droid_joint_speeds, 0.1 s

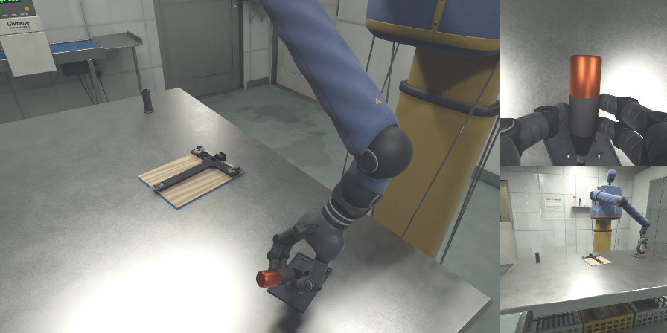R joints 78 -12 -127 76 -71 -29 -76, 721 166 75, 43 -24 -87, -17 -97 18, 29, tips 0 -26 176, 15 25 178, -15 25 178. Torso joints 944. Base. Camera 1064 524 669, -48 -69 -54, -82 57 0

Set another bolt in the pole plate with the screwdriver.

[-0.05, 0.02, 0.06, 0.01, 0.01, -0.13, -0.17, 0.91, 0.000, 0.000, 0.000, 0.000, 0.000, 0.000, 0.000, 0.000, 0.000, 0.000, 0.000, 0.000, 0.00]
